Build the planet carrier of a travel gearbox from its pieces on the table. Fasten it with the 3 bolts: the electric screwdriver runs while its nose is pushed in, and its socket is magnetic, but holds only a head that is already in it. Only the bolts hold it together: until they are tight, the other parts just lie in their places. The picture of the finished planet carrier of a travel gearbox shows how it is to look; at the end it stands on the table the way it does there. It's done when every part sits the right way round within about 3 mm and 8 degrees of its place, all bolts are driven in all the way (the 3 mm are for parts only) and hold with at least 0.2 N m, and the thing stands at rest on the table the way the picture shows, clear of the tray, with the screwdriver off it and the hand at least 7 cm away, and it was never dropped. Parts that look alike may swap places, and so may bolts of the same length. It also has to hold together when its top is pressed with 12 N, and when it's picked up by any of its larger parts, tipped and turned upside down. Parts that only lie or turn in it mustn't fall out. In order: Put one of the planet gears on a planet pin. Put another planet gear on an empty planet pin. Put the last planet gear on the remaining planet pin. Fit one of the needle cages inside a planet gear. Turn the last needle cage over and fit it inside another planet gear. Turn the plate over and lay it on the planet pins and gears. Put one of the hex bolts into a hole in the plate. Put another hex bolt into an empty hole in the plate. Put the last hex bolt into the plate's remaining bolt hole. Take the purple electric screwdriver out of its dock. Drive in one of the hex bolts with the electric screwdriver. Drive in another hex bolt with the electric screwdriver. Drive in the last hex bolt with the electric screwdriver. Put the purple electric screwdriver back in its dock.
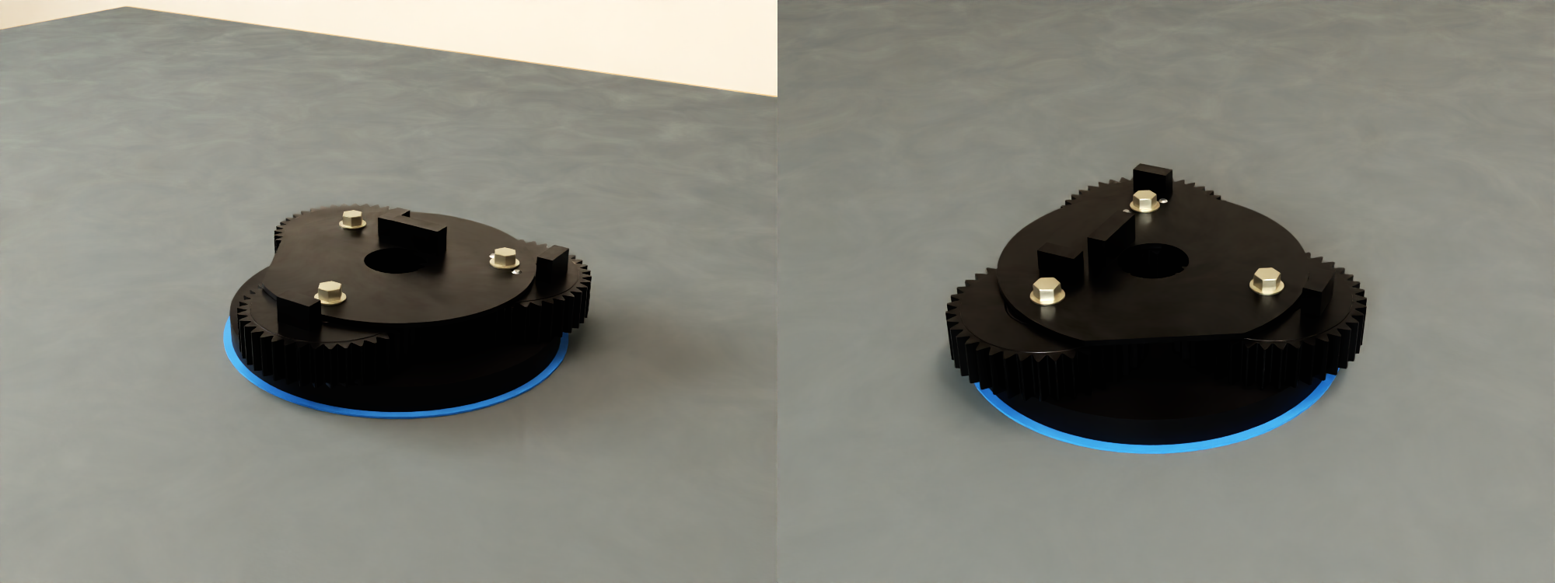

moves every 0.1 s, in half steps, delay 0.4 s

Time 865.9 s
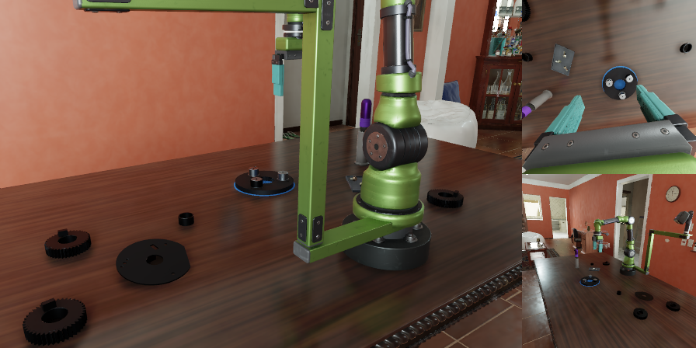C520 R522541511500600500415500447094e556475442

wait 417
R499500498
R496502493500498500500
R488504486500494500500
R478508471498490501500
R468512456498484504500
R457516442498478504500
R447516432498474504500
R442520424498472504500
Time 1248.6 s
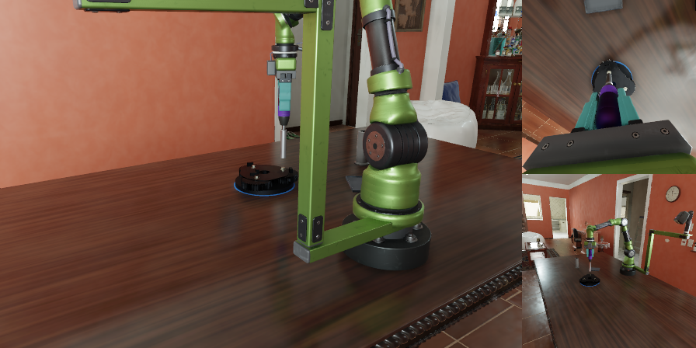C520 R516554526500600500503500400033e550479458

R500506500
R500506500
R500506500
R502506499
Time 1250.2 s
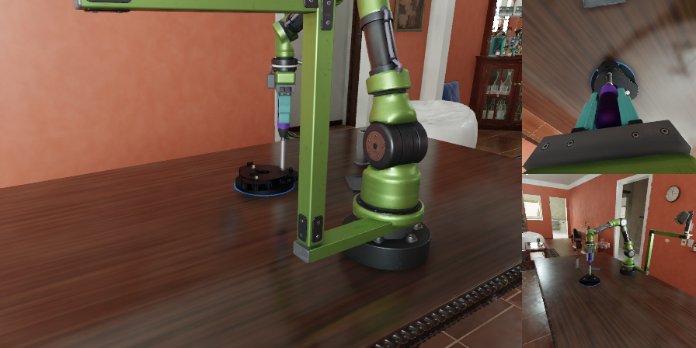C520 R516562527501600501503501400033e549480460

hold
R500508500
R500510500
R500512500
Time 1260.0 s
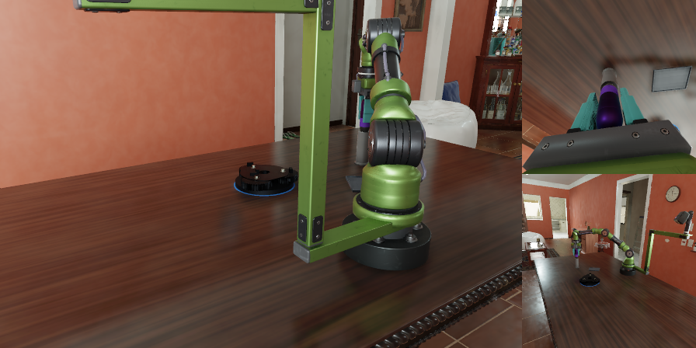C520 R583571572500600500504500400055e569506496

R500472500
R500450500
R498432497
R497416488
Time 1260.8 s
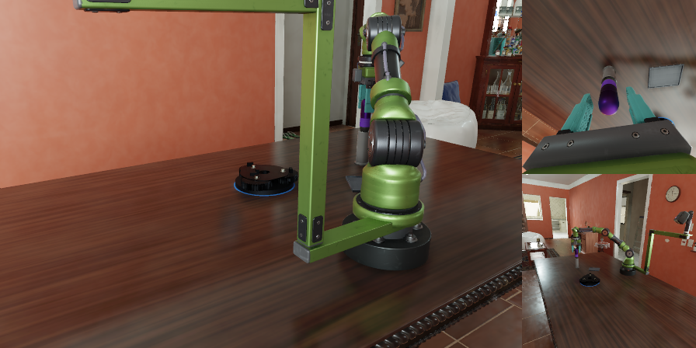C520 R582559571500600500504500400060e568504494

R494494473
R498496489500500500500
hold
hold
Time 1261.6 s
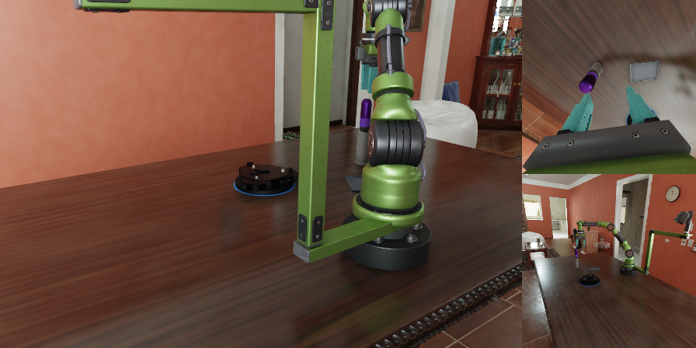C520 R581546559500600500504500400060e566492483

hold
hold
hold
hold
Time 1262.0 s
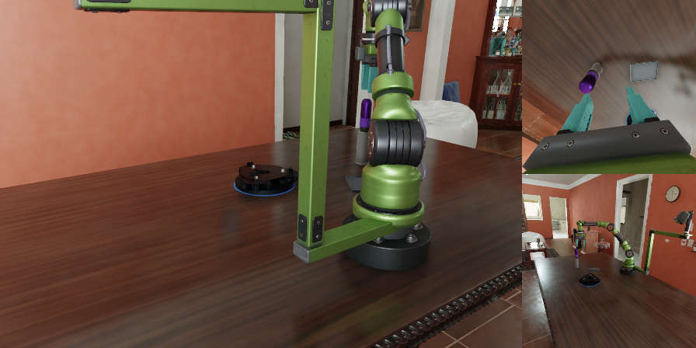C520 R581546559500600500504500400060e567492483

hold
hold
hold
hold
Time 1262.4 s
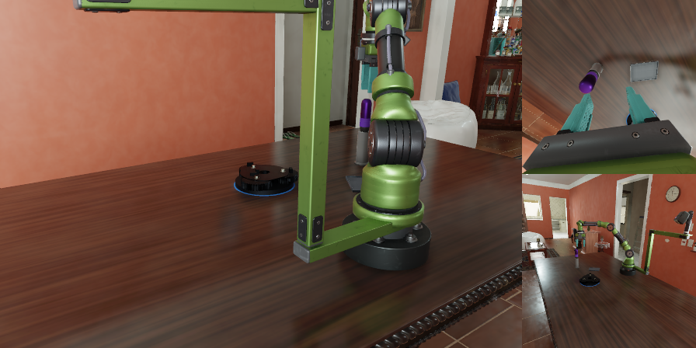C520 R581546559500600500504500400060e567492483

done
